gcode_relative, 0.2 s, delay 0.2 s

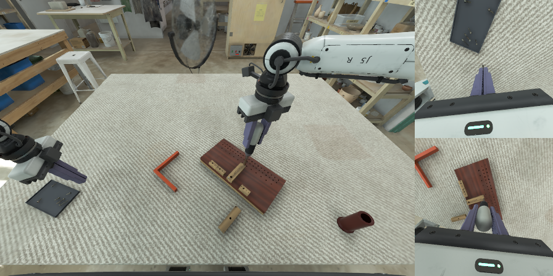R 459 -145 194, 0 0 -100, 35 -94 0, 34. L 390 451 68, 4 -19 -98, 97 24 0, 2. Base. Head 0 48. Camera 148 0 555, 67 0 -74, 0 -100 0

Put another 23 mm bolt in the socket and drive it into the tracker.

T1 G91 G1 X0.0 Y0.0 Z0.0 A0.0 B0.0 C0.0 S0.5
T2 G91 G1 X7.5 Y-42.4 Z4.4 A-1.5 B-4.5 C-13.7 S0.1
